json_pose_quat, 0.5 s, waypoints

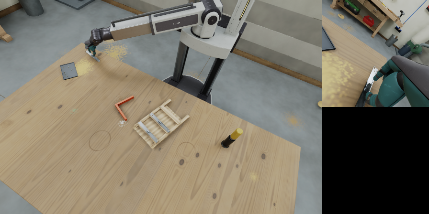R 441 -680 33, 0 -3 -100, -20 -98 3, 15, tips 15 24 122, 15 71 123, 6 36 87, -9 31 79, -18 32 70. Base. Camera 1120 234 943, -50 -21 -84, -50 86 7
{"arm": {"position": [0.441, -0.680, 0.033], "rotation": [0.017, 0.995, -0.100, -0.001], "gripper": 0.015, "thumb": [0.015, 0.024, 0.122], "index": [0.015, 0.071, 0.123], "middle": [0.006, 0.036, 0.087], "ring": [-0.009, 0.031, 0.079], "little": [-0.018, 0.032, 0.070]}, "base": [0.000, 0.000, 0.000]}

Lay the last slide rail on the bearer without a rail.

{"arm": {"position": [0.442, -0.681, 0.016], "rotation": [0.017, 0.995, -0.100, 0.000], "ring": [-0.009, 0.031, 0.078], "little": [-0.017, 0.033, 0.070]}}
